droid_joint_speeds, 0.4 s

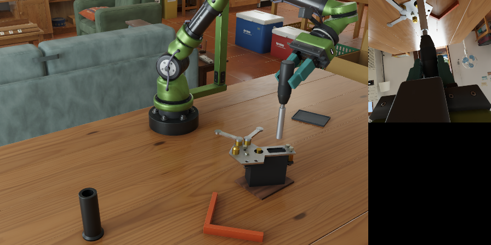R joints -37 30 -13 74 -83 124 -107, 427 59 289, 0 -79 -61, 100 0 0, 33. Camera 1062 -653 647, -74 49 -46, 55 84 0

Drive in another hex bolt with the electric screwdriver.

[0.17, -0.45, 0.01, 0.67, 0.11, -0.45, 0.30, 0.75]
